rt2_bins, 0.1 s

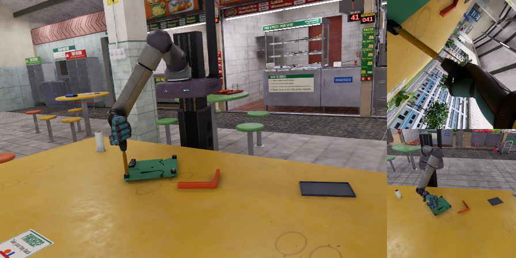R 695 42 182, 100 2 -8, -3 100 -5, 0, tips 35 64 102, 20 39 66, 5 39 66, -9 35 60, -23 35 56. Base. Camera 1481 742 421, -88 -42 -22, -41 91 -8

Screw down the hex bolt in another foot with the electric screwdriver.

0 128 128 128 128 128 128 255 128 128 128 128 128 128 128 128 128 128 128 128 128 128 128 128 128 128
